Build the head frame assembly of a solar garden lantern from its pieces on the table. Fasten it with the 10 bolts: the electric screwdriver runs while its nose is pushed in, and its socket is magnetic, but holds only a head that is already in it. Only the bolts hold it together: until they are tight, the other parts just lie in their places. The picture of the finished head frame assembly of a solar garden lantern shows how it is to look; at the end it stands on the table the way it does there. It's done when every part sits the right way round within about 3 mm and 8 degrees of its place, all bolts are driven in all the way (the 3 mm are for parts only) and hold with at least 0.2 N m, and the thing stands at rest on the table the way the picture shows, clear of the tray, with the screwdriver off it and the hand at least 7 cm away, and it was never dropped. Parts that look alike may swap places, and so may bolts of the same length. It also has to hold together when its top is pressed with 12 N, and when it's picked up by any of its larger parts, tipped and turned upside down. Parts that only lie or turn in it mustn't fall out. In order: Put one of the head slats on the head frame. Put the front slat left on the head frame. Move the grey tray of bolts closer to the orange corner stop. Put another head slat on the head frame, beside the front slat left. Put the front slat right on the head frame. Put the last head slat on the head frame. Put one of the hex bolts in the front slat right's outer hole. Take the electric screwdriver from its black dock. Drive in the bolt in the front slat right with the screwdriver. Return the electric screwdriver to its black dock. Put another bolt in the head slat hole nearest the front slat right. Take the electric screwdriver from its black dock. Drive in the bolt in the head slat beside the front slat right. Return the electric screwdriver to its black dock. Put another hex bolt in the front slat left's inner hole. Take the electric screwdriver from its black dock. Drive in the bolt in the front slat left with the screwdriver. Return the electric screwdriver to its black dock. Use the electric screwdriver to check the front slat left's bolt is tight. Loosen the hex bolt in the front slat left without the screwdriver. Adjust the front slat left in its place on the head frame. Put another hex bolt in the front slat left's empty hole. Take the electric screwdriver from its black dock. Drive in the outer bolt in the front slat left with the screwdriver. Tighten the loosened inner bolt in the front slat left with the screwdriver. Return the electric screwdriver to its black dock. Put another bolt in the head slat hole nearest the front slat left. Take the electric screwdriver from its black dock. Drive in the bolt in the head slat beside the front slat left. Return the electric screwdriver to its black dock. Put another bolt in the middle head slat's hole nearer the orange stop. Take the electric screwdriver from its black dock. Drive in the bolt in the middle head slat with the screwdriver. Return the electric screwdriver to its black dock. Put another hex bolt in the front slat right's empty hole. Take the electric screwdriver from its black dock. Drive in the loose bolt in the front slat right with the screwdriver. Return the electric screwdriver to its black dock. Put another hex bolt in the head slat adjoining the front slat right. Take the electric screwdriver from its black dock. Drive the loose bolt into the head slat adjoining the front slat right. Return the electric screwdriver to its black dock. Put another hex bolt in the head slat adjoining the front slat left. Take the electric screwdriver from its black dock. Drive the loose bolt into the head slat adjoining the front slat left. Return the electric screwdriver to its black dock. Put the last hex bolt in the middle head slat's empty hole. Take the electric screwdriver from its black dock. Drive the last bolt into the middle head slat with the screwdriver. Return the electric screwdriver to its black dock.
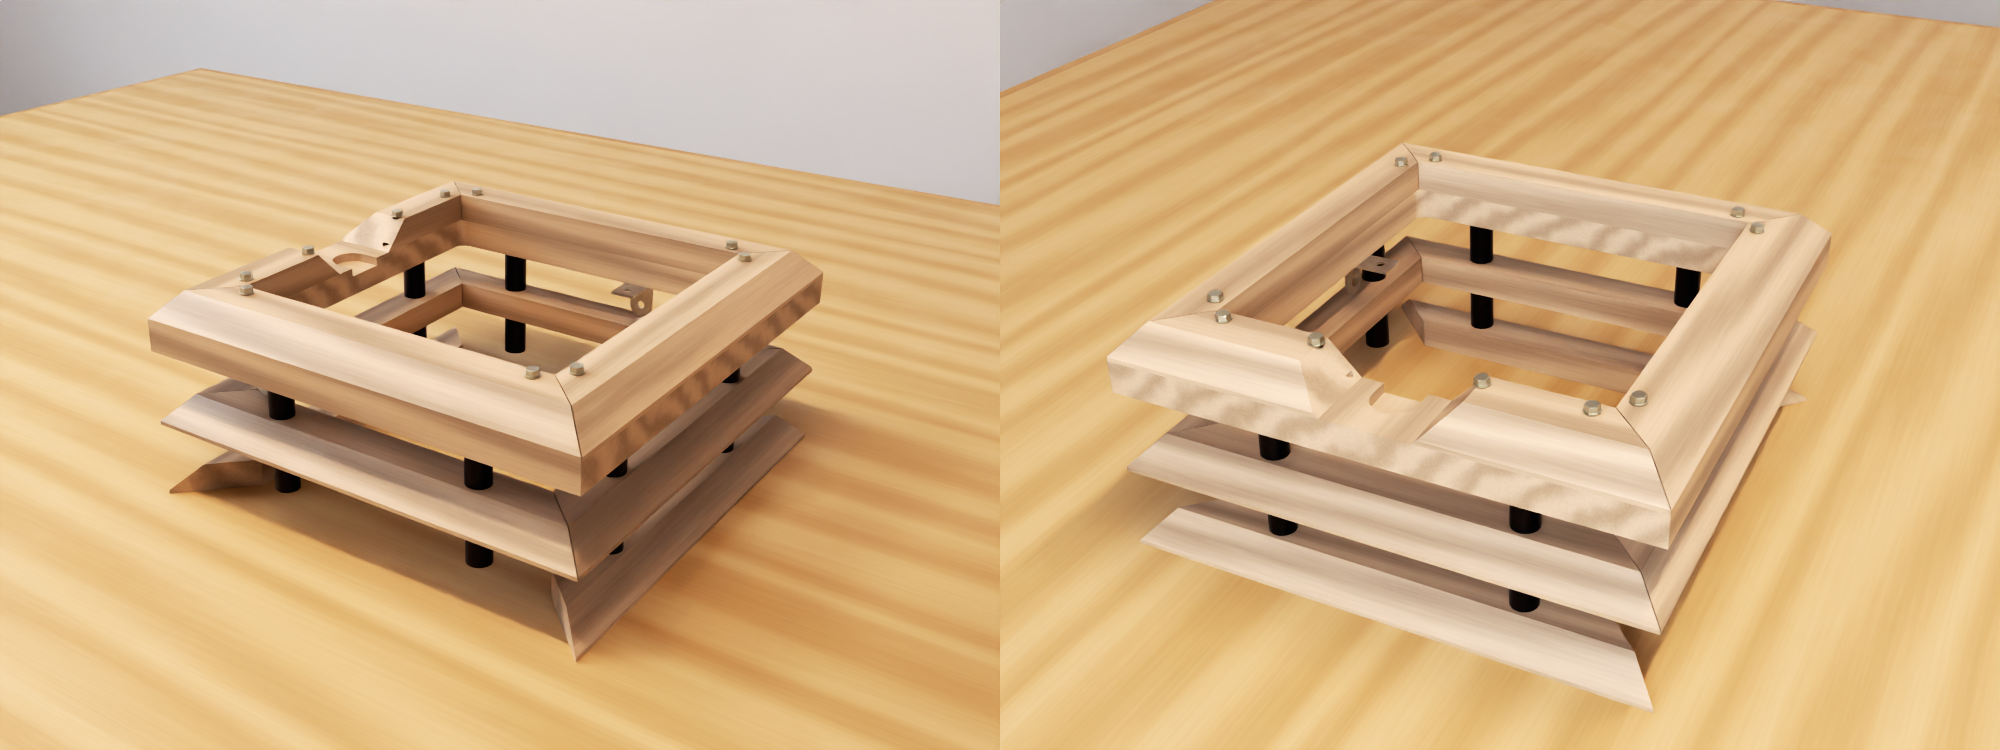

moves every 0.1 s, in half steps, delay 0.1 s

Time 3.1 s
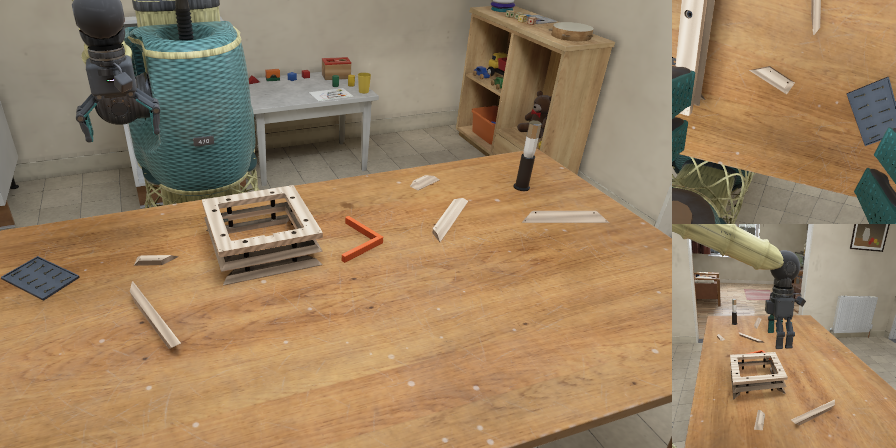C533 R396619511500600500406500466112e349528616

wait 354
Re476502489
Re447504476
Re434508469
Re434512466
Re434514466
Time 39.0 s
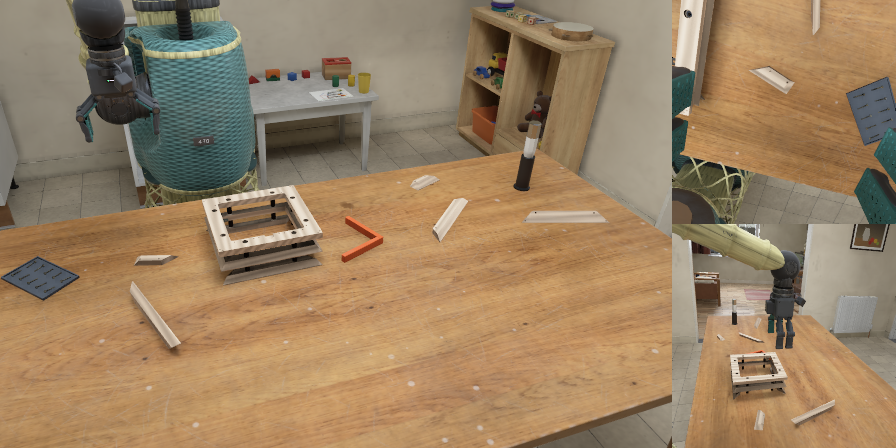C533 R395619511500600500406500466112e340529612

Re434516463
Re437520461
Re439524459
Re440526461
Re443528458
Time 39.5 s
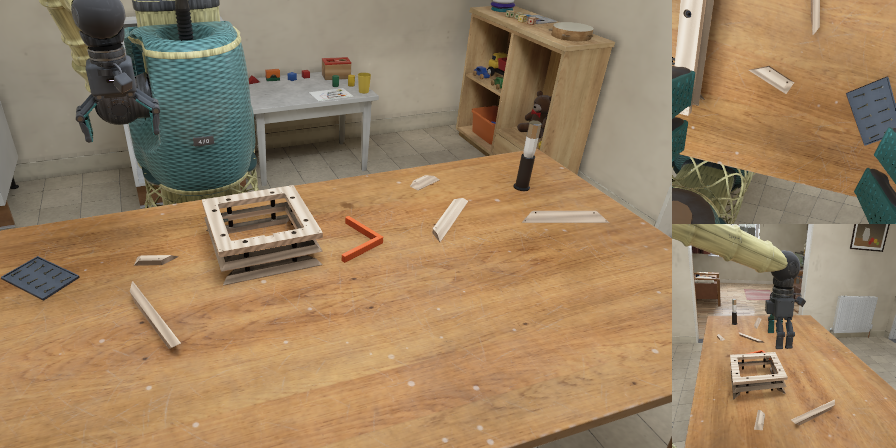C533 R396619511500600500406500466112e323534603

R501500502e445530457
Re446534456
Re457530463
hold
hold
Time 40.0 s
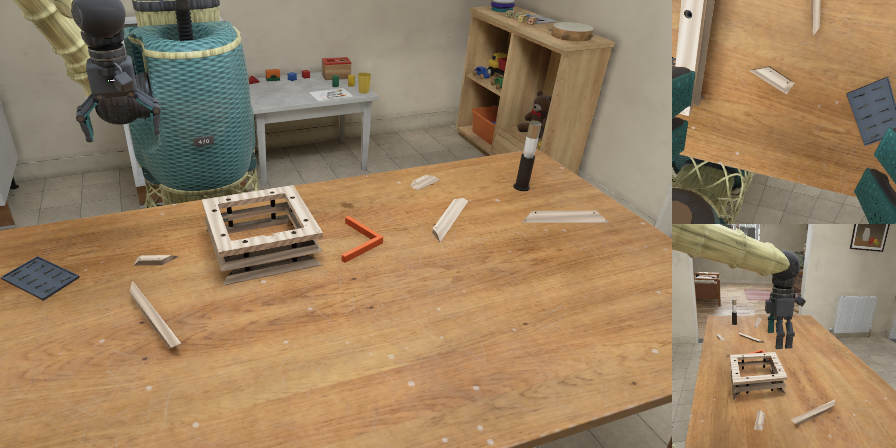C533 R396619511500600500406500466112e309542592

hold
hold
hold
hold
hold
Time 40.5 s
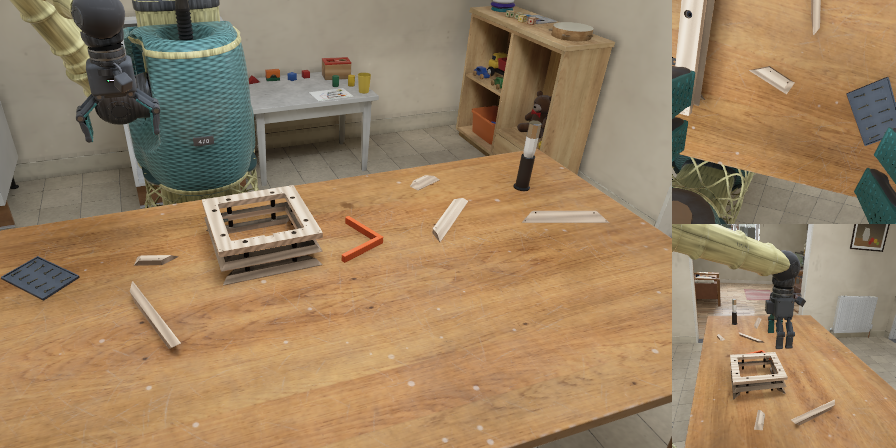C533 R396619511500600500406500466112e309542592

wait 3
R500500500
R502504496
R502514490500498500497
R506528482500494500507
R510544471500492500497
R516558459500492500500e516524453
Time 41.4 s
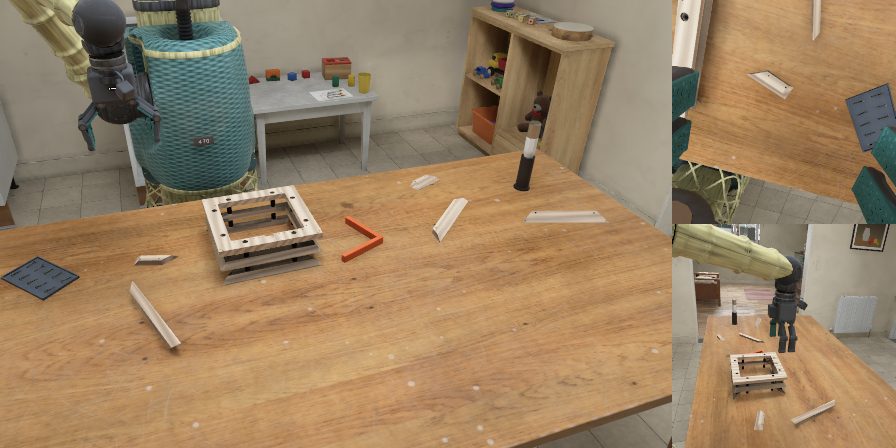C533 R397625507500600500407500463107e311544587

R518570449500490500494
R520580445500488500500
R519584444497486500497
R517586445497486500500e522544438
R516586443499486498496
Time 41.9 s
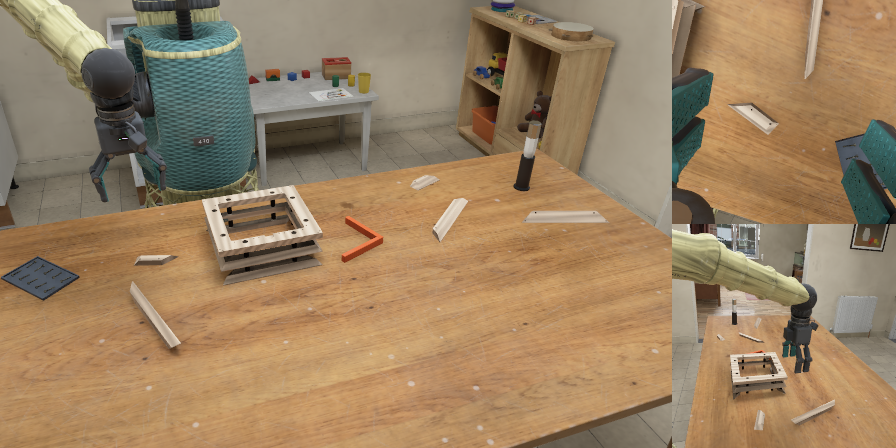C533 R401644494500600501411500454098e317551575

R518588439499486498500
R519586438499486498497
R521586440498486501500
R517586442498488501497e532558444
R518578446497490500500
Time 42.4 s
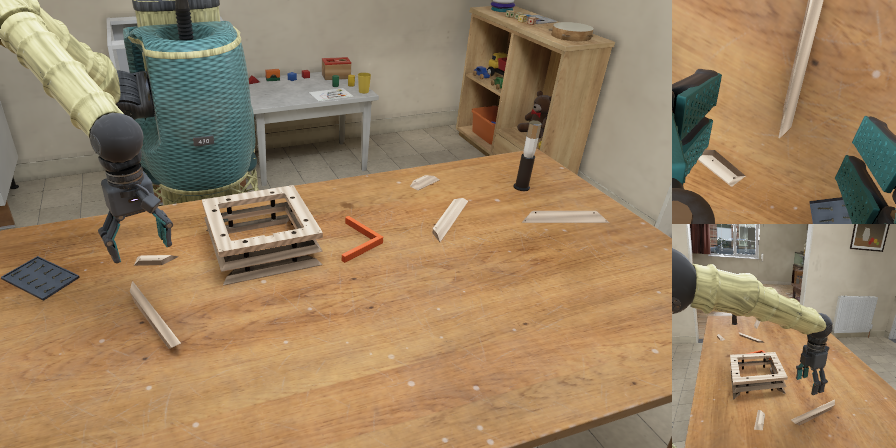C533 R406667478499600501418500443086e325565558

R514570457499490498500
R511562473499492498500
R507556484
R502546490
R502534496497500500503
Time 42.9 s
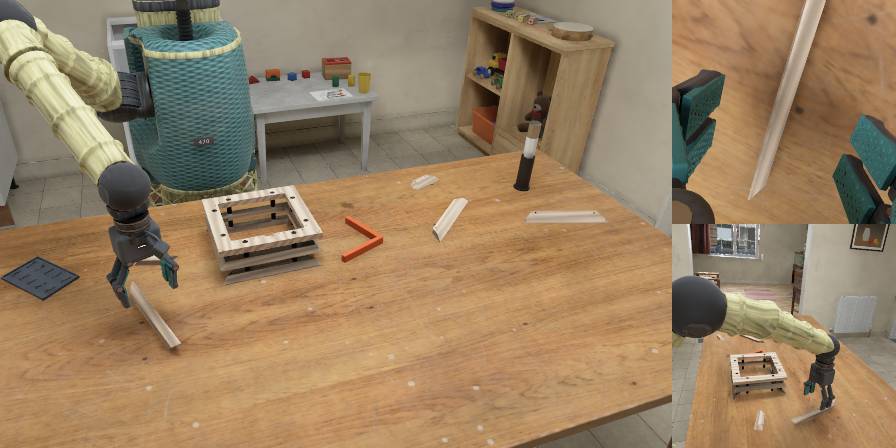C533 R408686469500600501422500438086e332578547

R500522500497500500503
R500512503499500498503
R498504501500500500495e493506495
R500500500
hold
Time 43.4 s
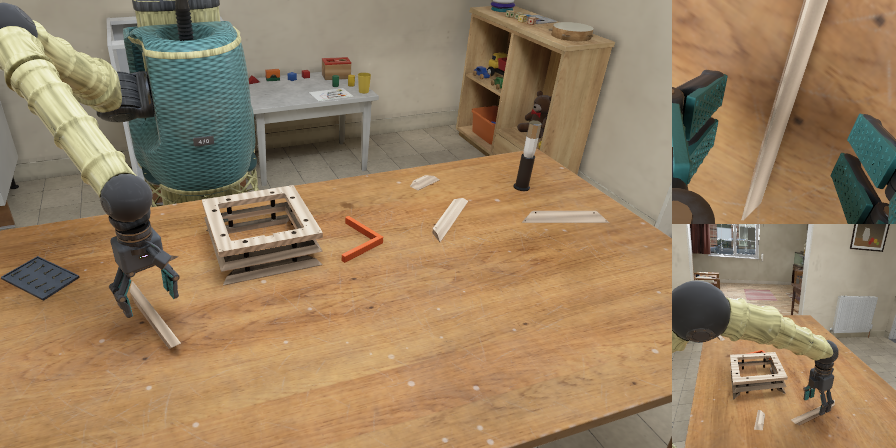C533 R408690469500600500422500438084e332580546

hold
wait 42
R500500500500500500486
R500502500
R501506502500500500460
R501514502500498500460
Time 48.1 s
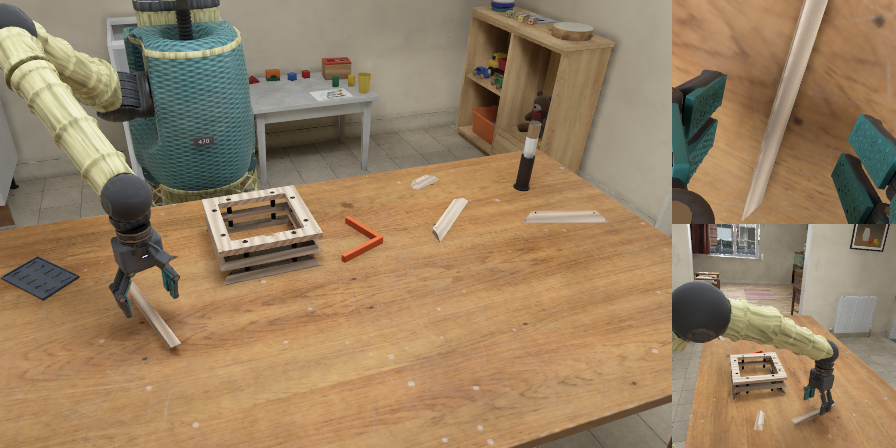C533 R408690469500600500422500438084e332580545

R500520500500498500460
R500526500500500500464
R501530502500500500483
R503528503
R503520503
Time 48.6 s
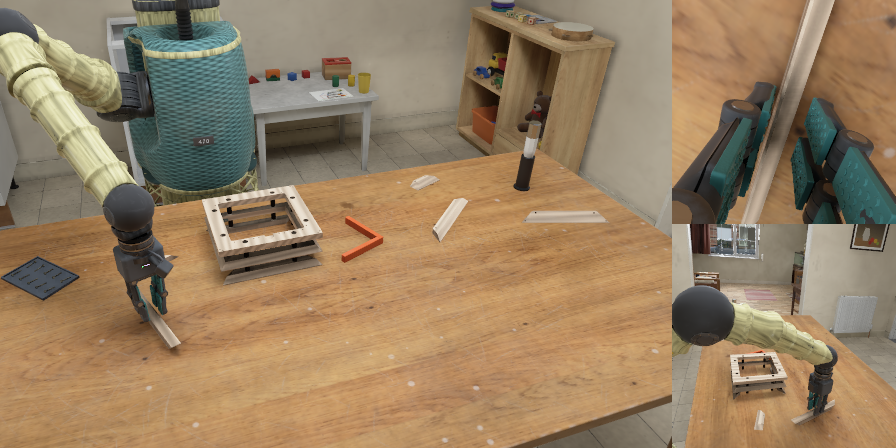C533 R408696469500600500422500437025e333582544

R504510505
R507502505
R508498504
R508498504
R508498507
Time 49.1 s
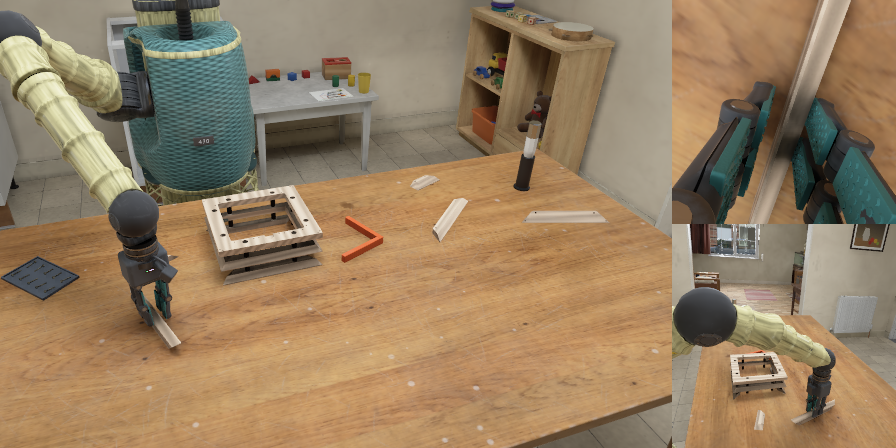C533 R410698470500600500422500437025e334583543

R508498507
R508498507
R507500505500500500504
R503502503
R500504500500500500506
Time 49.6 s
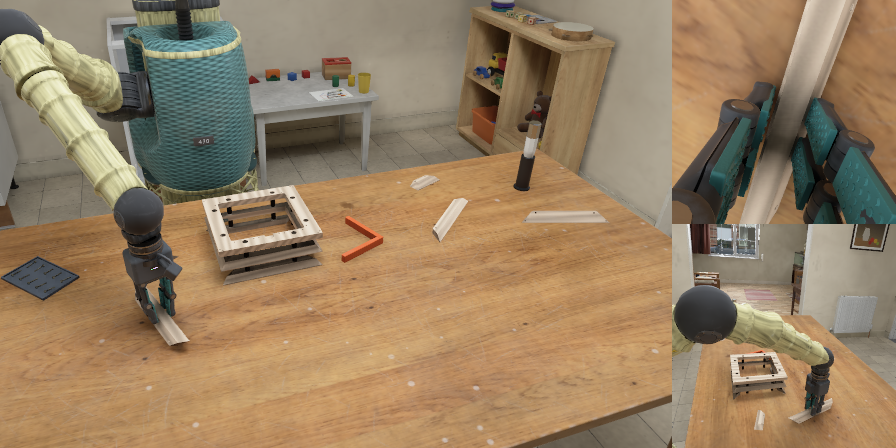C533 R412698471500600500422500437028e335582544

R499506498
R499508498500500500504
R499508498
R499508498
R500510500
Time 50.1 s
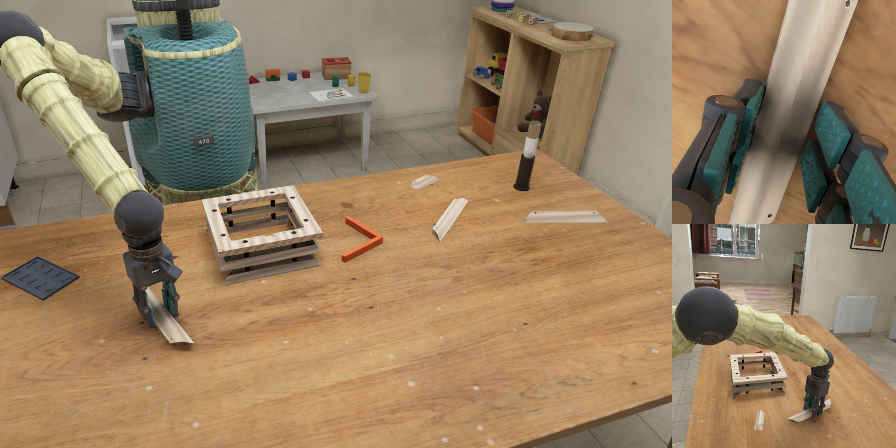C533 R411700471500600500422500437038e336583543

R503510503500500500504
R505508506e497506497
R508504507
R507500505
R508496507
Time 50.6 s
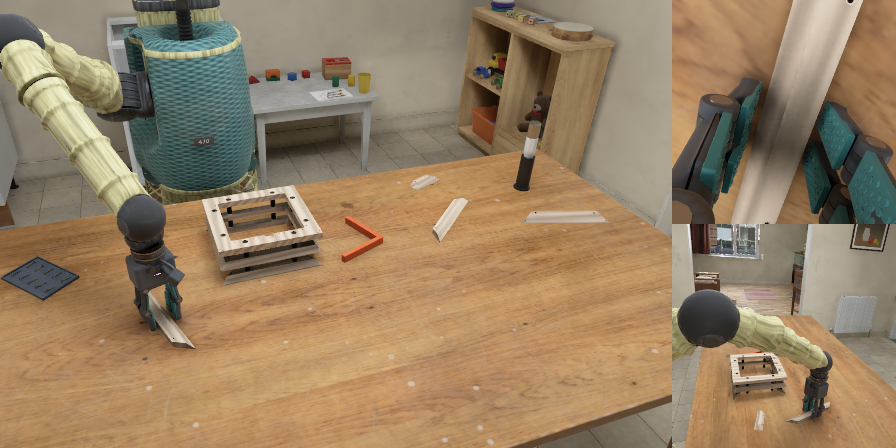C533 R412702472500600500422500437042e336584542

hold
R504498502500500500505
hold
R500500500
R498498501500500500497
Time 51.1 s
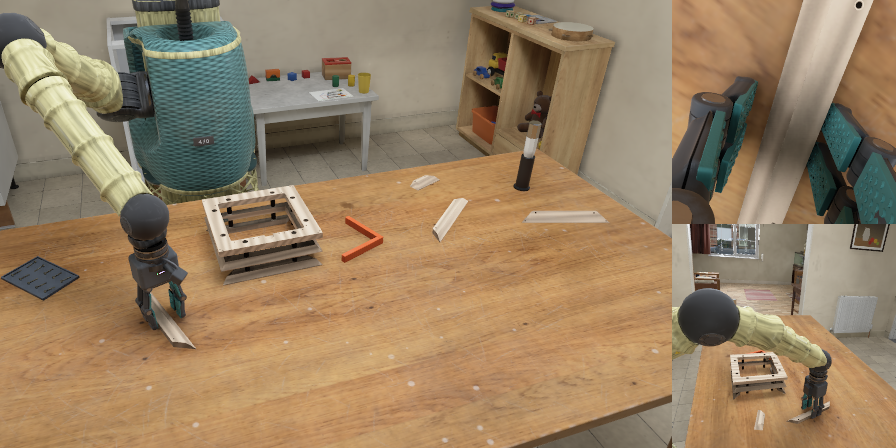C533 R413702472500600500422500437047e337584543

hold
hold
hold
hold
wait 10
R500500500500500500503
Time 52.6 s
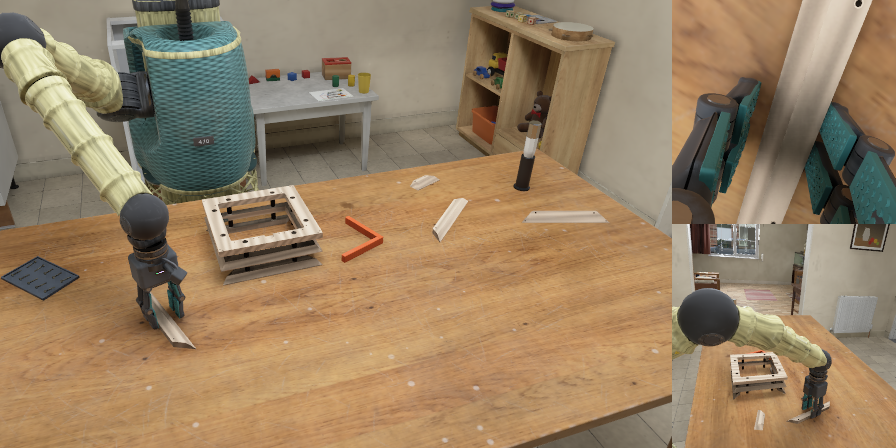C533 R413702472500600500422500437044e336584543

R502500499497500497500
R503498497493500495493
R505496493489500493500
R507494492487500490494
R507494489484500487500
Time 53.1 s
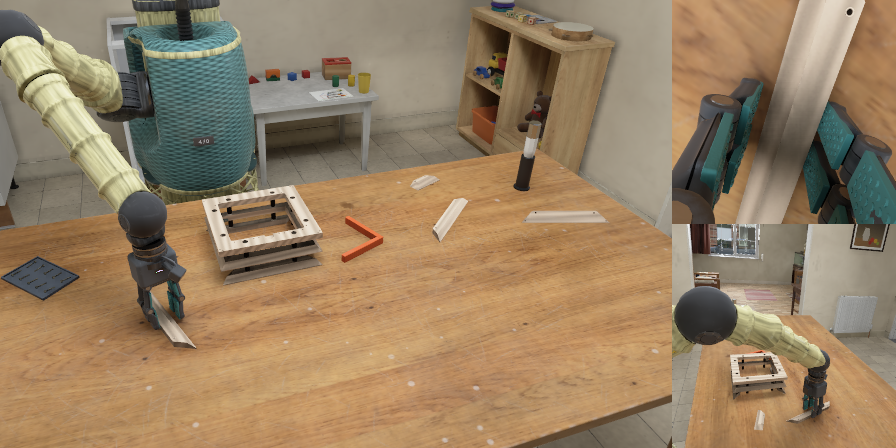C533 R414701471505600494422500437038e334582544

R504494489484500487500
R505496491486500489500
R507496489486500489500
R507498492490500490500
R502500496493500495503
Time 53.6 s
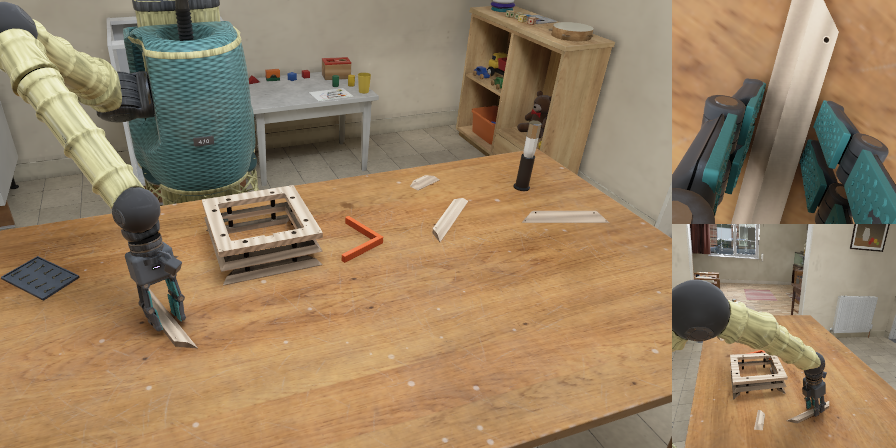C533 R416700468515597482422500437038e332579546

R499506498499500498503
R500506500500500500503
R500504500500500500496
hold
hold
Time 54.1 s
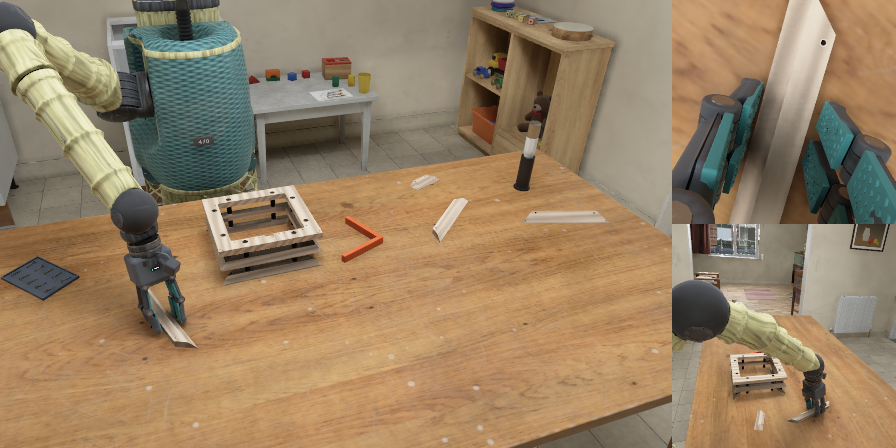C533 R415702468516597480422500437037e331579546

R500502500
hold
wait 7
R500500500500500500493
hold
hold
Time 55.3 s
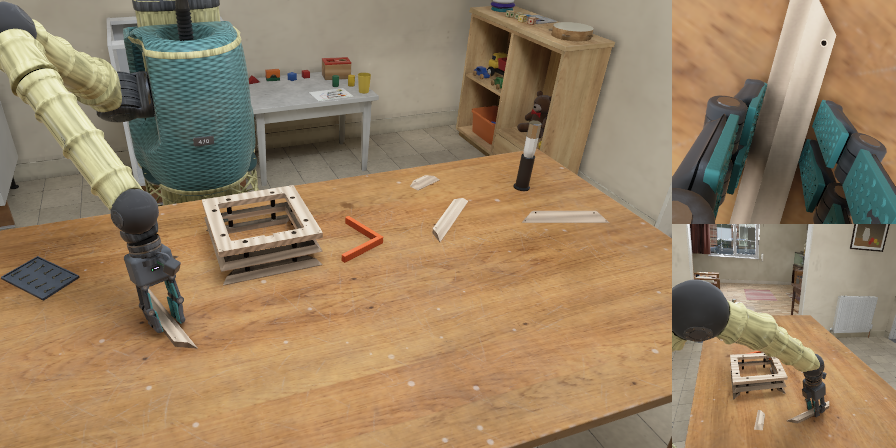C533 R415702468516597480422500437032e331579546

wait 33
R501494502
R501484502
R501464502e486490509
R501446502
R504428505500498500500
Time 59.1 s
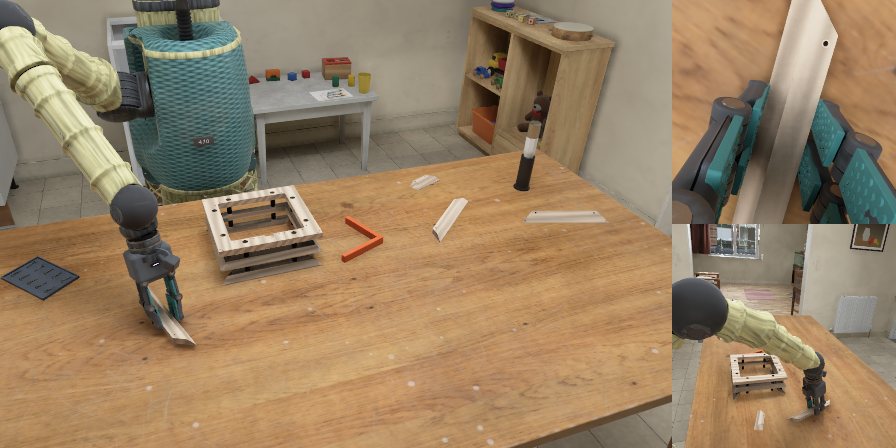C533 R416698468516597480422500437032e330578547

R510412515500494500500
R518410532501486502500e479468528
R525416547503480503500
R532438562503474503500
R535456575503470503500e484482518
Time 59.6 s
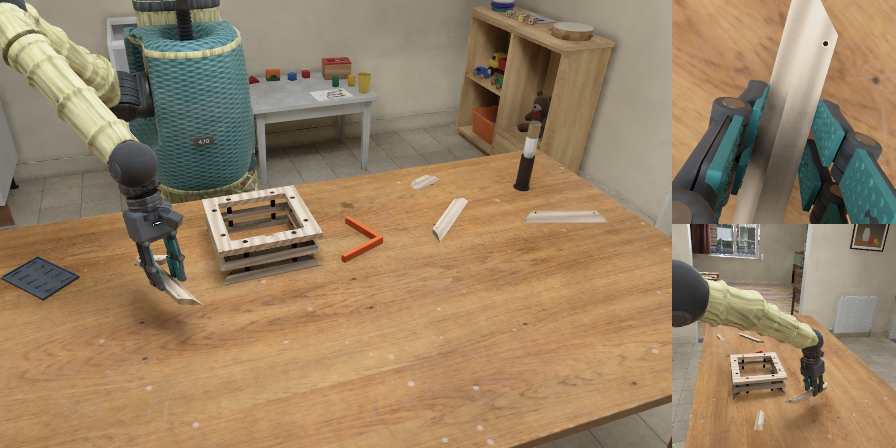C533 R419677474517597482428500431032e325570554

R537476584503466503500
R536488586503466503500
R538494588503466503500
R539494589501464502500e493498503
R540496588503464500500
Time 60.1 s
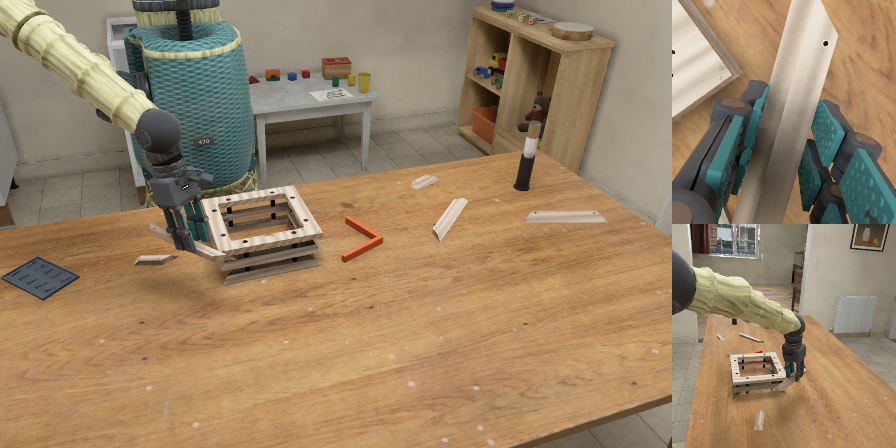C533 R428670496518598489452499412032e323565558

R540500588503464500500
R539498589503464500500
R539496592502464499500e499504496
R539496589503464497500
R538496585503466497500
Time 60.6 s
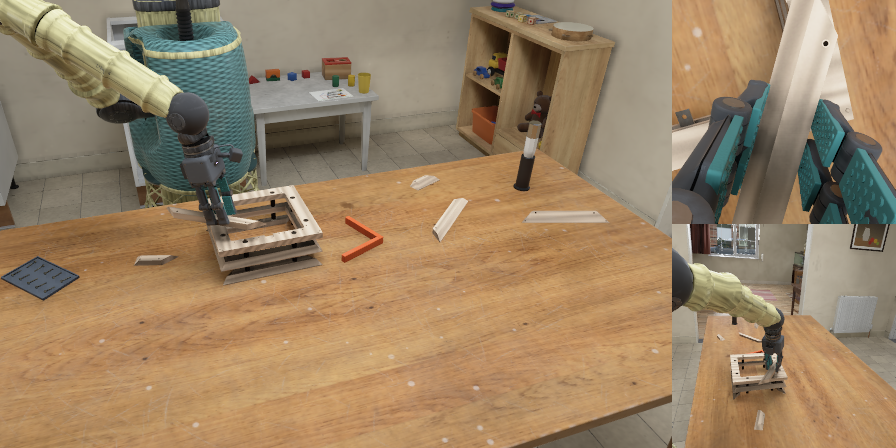C533 R440669523521598497487500401032e323565559

R540494584503466497500
R538494585502466496500
R536496579500468497500
R532496572500470497500e514510489
R529496564502474496500
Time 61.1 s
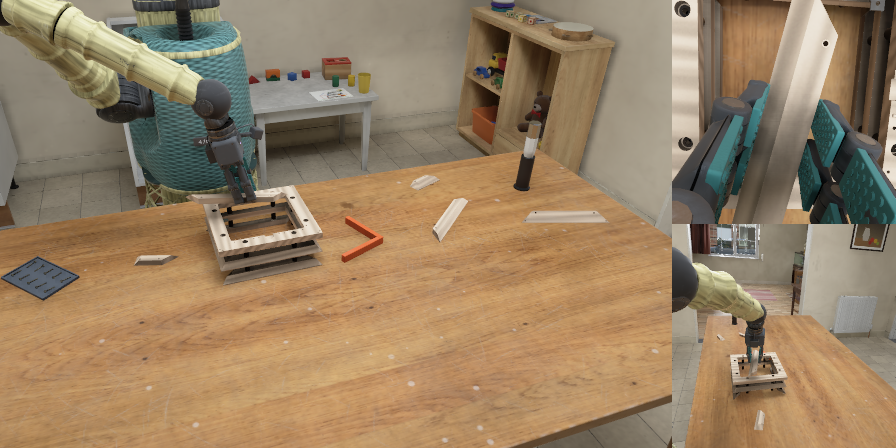C533 R449668542523597504515500401032e327564558

R523500554502478496500
R517502540500484497500
R514506530502488499500
R508510517502492499500
R502512506
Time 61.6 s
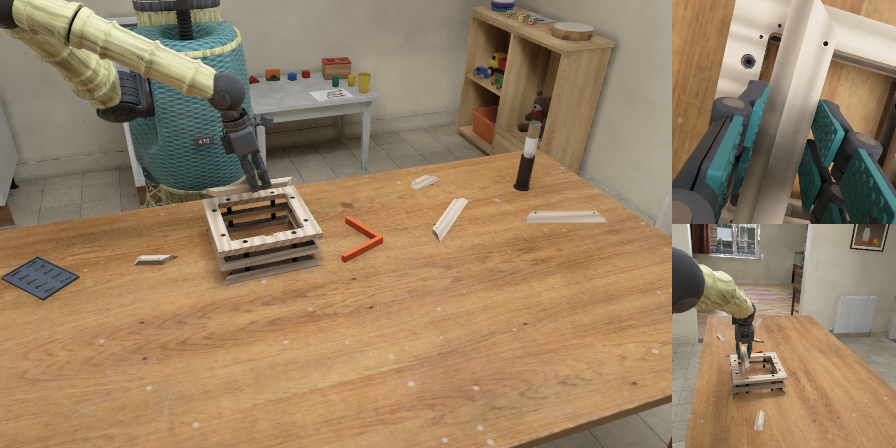C533 R455668555524597508533500406032e330566556

hold
hold
hold
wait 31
R499502506
R497502513
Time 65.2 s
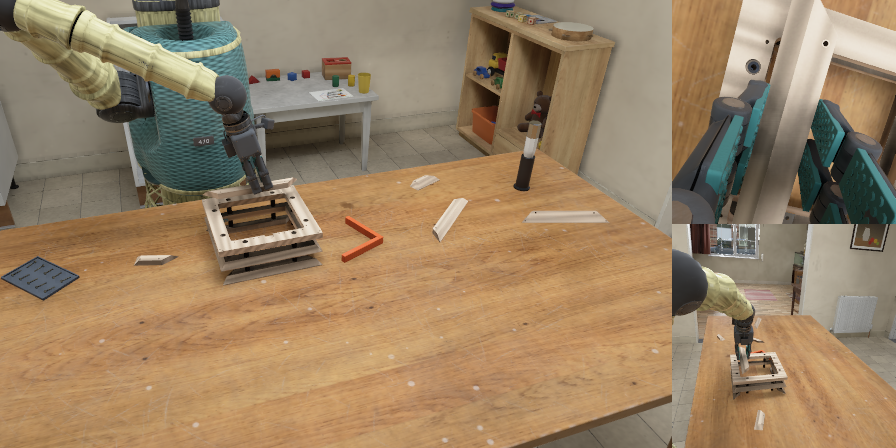C533 R455669556524597509534500406032e330567556

R492504525
R488504536
R488506536
R491510530
R495512519
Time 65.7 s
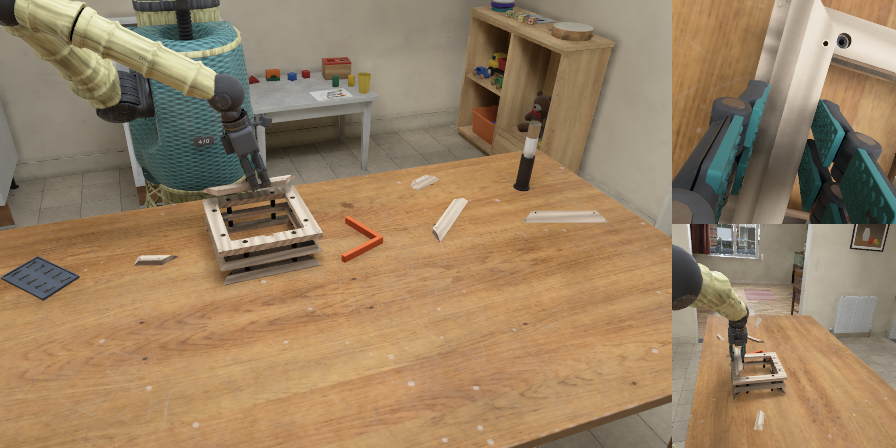C533 R453671563524597509534500406032e330564558

R498512510
hold
hold
R500500500
hold
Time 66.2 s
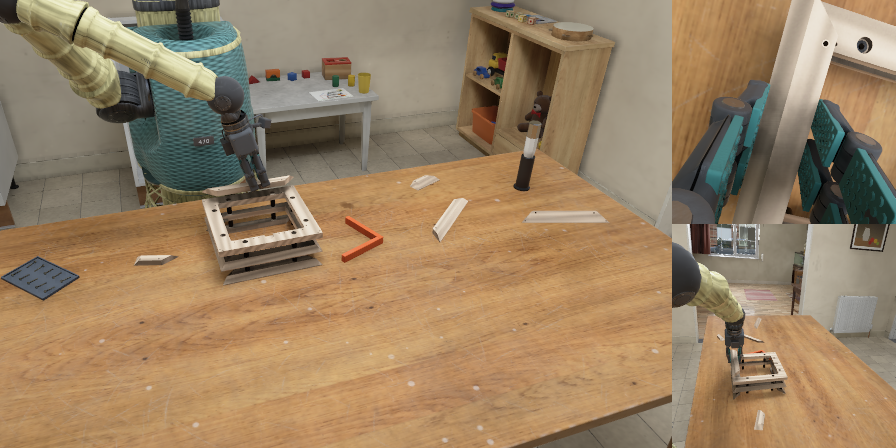C533 R452673566524597509534500406032e330563559

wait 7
R500500500
R500504500e498506494
R500506500
R500508500
R501510502
R501510502
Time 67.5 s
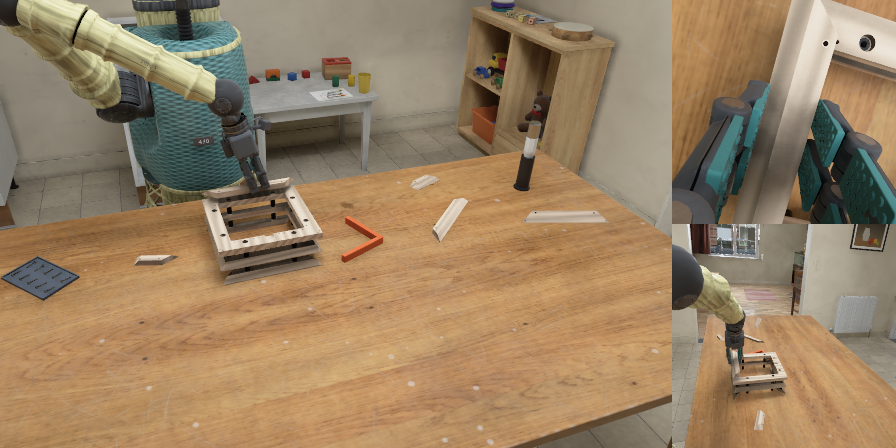C533 R452675566524597509534500406032e331565558

R500510500
R500508500
R500508500
R501506502
R501504502
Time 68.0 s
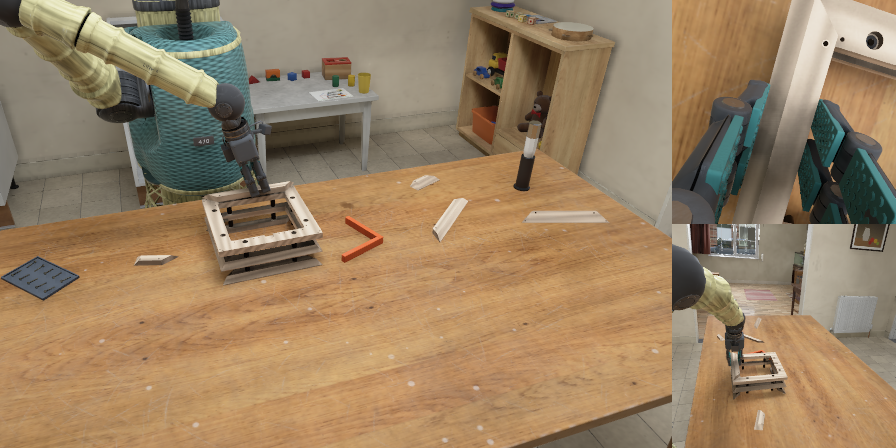C533 R452677565524597509534500406032e332565557

R501504502
hold
R500500500
hold
hold
hold
hold
hold
hold
hold
hold
R501502502
R501504502
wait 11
R500502500
R500500500
hold
R500498500
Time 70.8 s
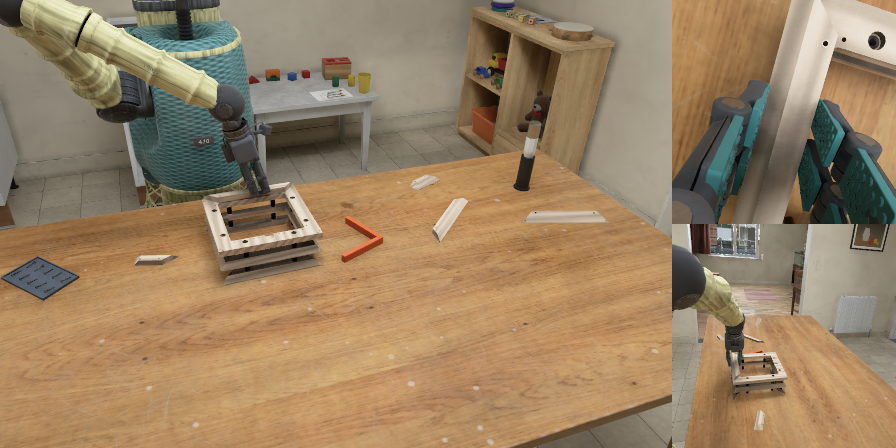C533 R452678566524597509534500406032e332565557

hold
hold
R500500500
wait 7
R497500500
hold
R500500500
hold
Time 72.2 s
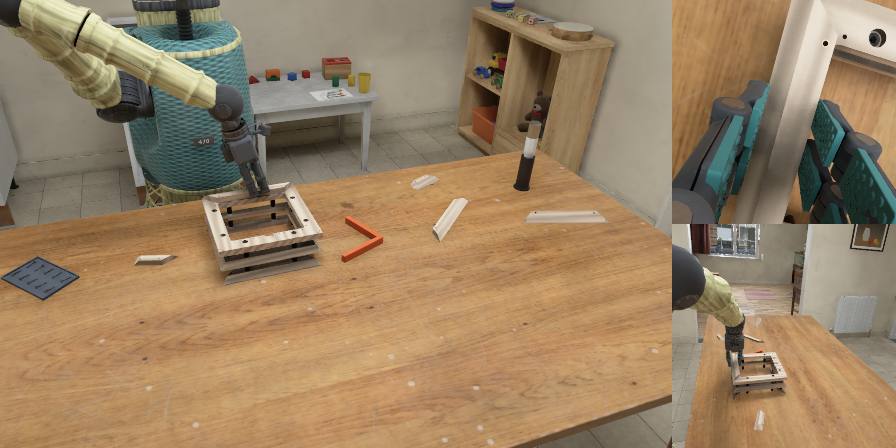C533 R452678565524597509534500406032e332565557

hold
hold
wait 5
R500500500500500500512
hold
hold
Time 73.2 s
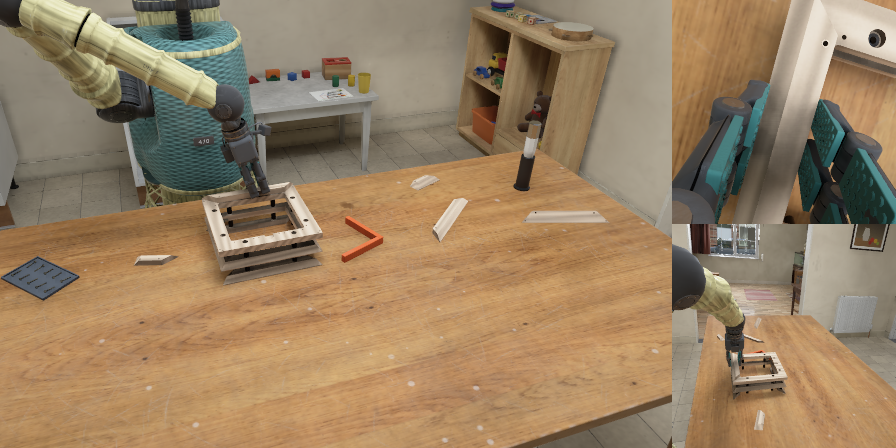C533 R452678565524597509534500406037e332565557

hold
hold
R501502502498500504500
R503504500496500511500
R504508502492500519500
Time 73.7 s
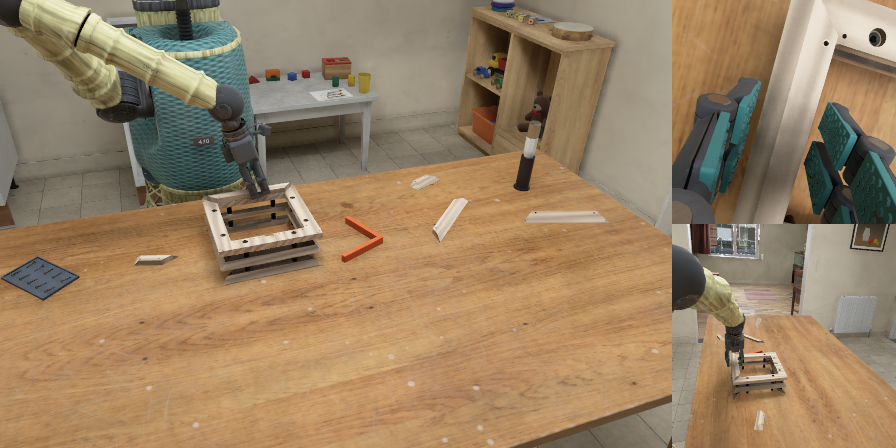C533 R452678565523597508534500406044e333565558

R504512502492500525500
R506512501492500525500
R506510501492500522500
R504506502494500515500
R503502503496500508500
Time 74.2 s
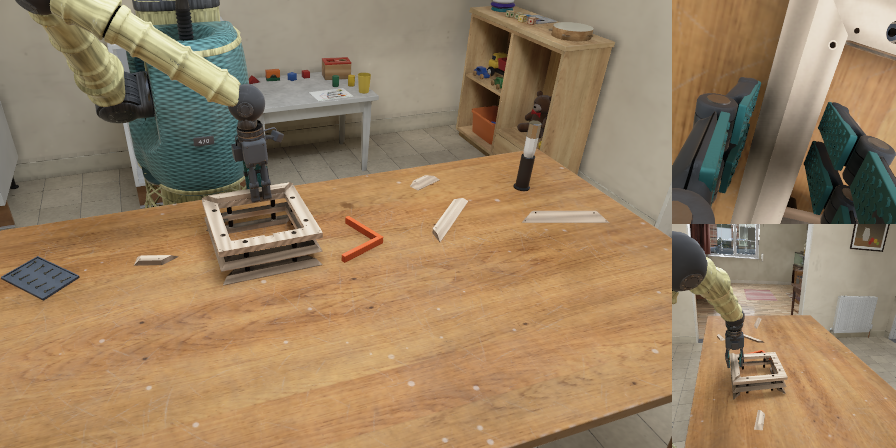C533 R453681565504600502534500406044e348559563

R500502500
hold
hold
R500500500500498500486
hold
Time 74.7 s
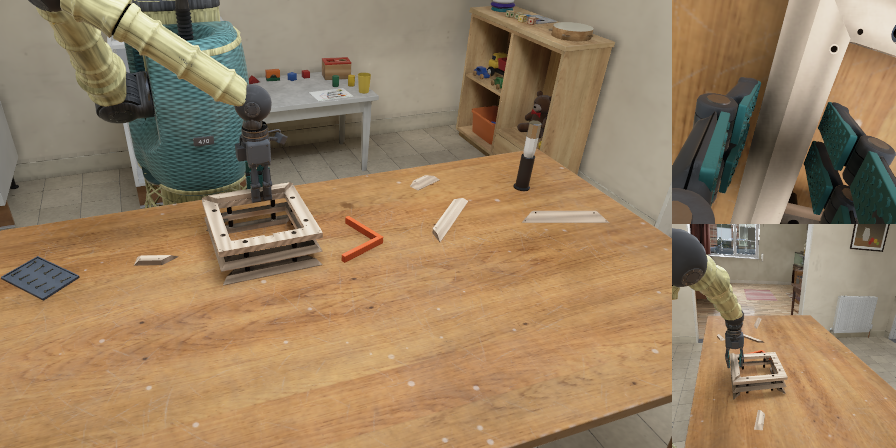C533 R453681566500600500534500406044e352558564

hold
hold
hold
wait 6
R502500499500500500513
hold
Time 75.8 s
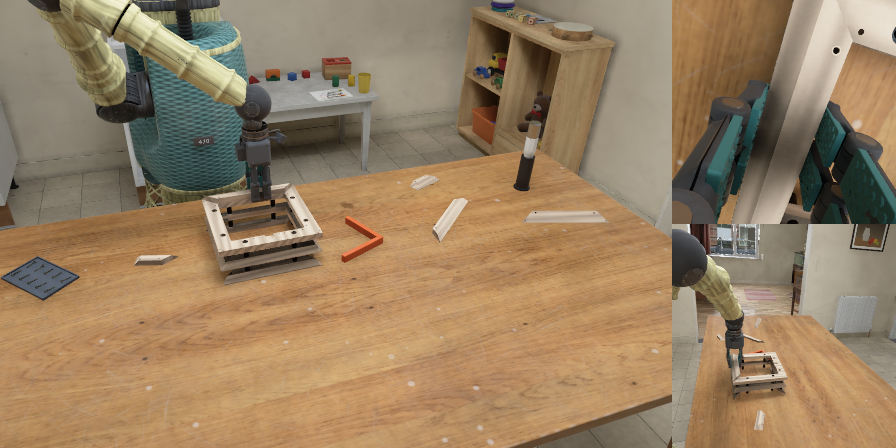C533 R453681566500600500535500406033e352558564

hold
hold
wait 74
R501498502
R500490503
R497482500500500500505
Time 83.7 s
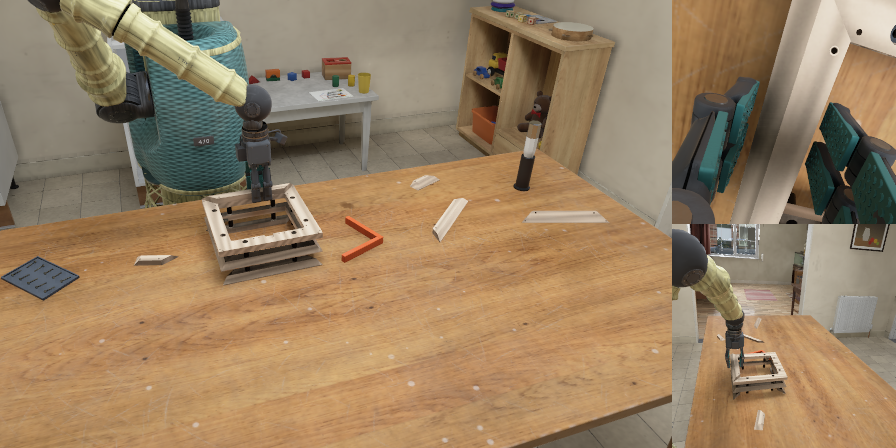C533 R453681565500600500535500406046e352559564

R489470493499502498500e473494501
R477466485499504498500
R463472473500506497500
R451484465501506494505
R438488455501508492500
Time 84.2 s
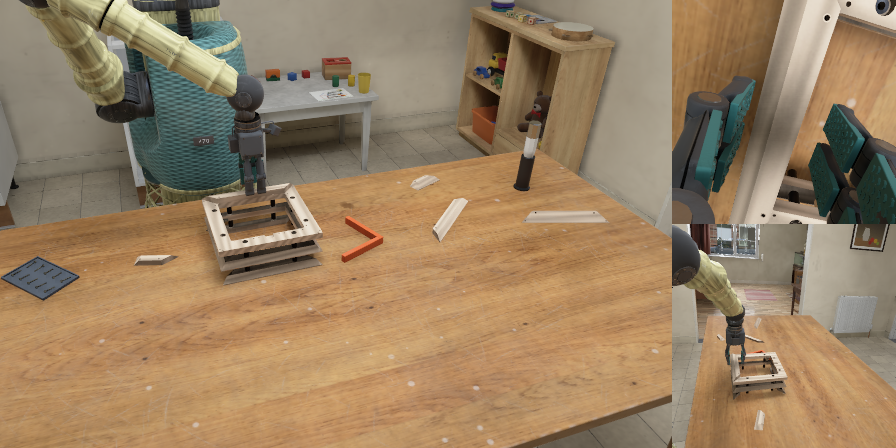C533 R449674562502600500533499405051e343557565

R427486448501512492505e398514495
R419486445502512490500
R416488444502512490505
R419486445501512492500
R419486447501512492505e395526507
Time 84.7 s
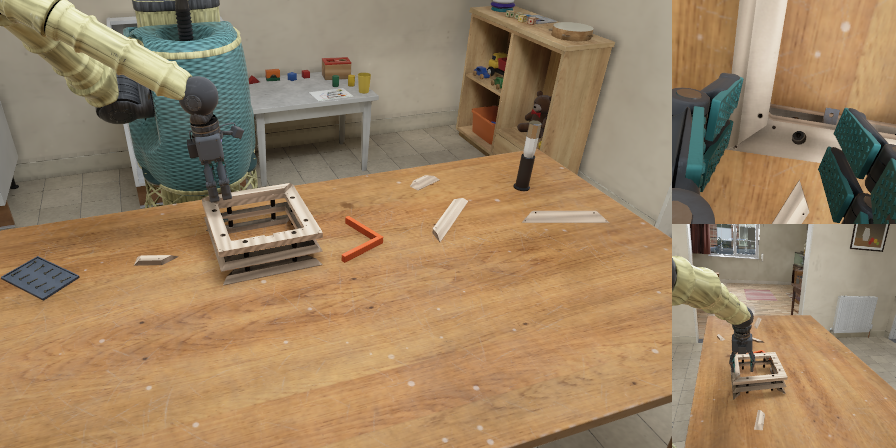C533 R429671549511599501523498403068e316561564

R416486444501512492500
R415488443502512490505
R418492443504512492500e401542511
R423502444502510493503
R432522447502510493500
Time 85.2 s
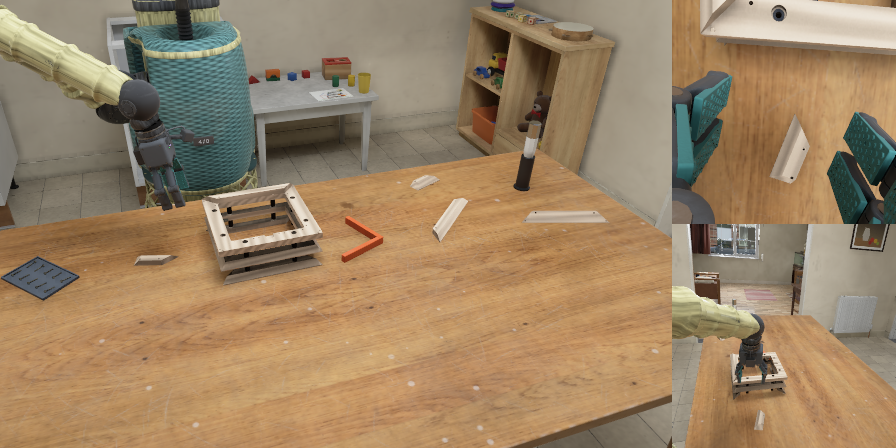C533 R406668534520598502512499401079e287570567

R442542457502508493500
R458556467502506496500e463542489
R472566479499504498500
R484568490
R495560497500502500505
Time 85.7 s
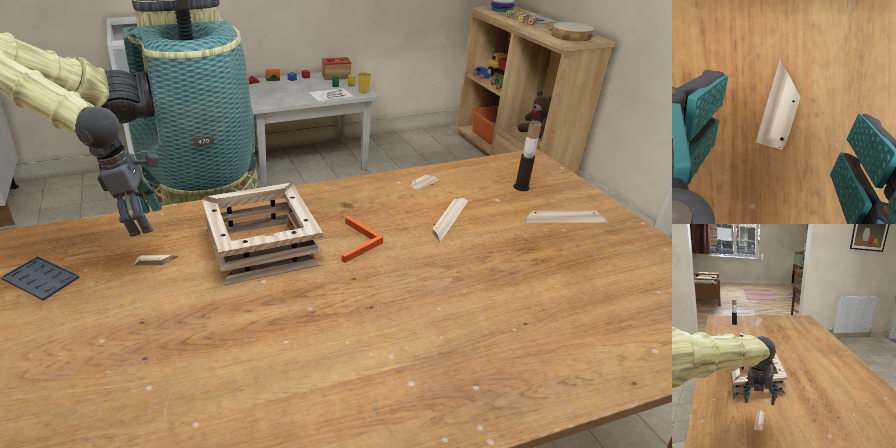C533 R392679523526597502506501400082e274581566

R499550498e506518482
R500540500
R500526500499500498497
R501512502
R501504502
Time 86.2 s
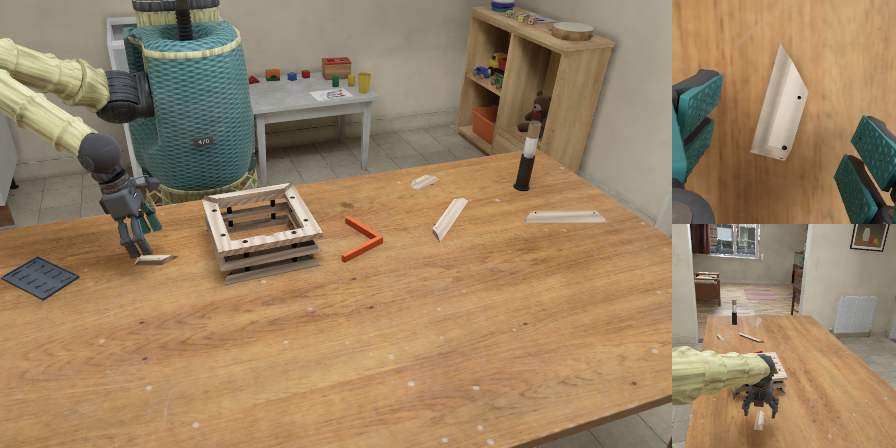C533 R391692522526597502505501400085e275585562

hold
R500500500
hold
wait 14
R500502500500500503489
R500508500
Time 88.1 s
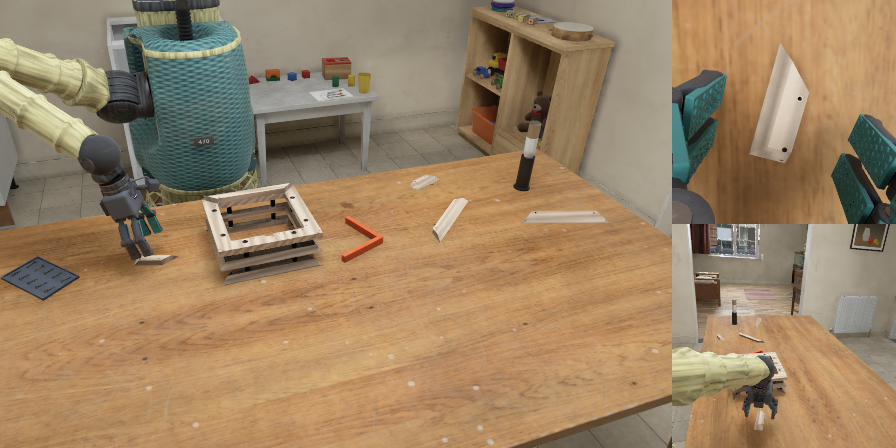C533 R391693522526596501505500400084e275585562

R501516502500500500464
R500526503
R497532503500500500482
R500530503
R500522503
